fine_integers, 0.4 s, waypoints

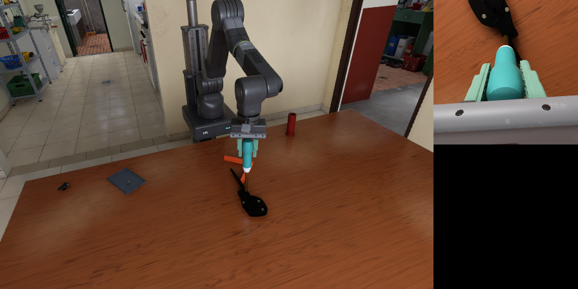R 655 -61 197, -2 0 -100, -43 -90 0, 37. Base. Camera 1305 -374 703, -80 25 -55, 33 94 -4
65507,-6091,19733,30645,-6892,-316,3742,0,0,0

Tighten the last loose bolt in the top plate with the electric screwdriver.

65557,-6087,19157,30656,-6904,-233,143,5,-5,2
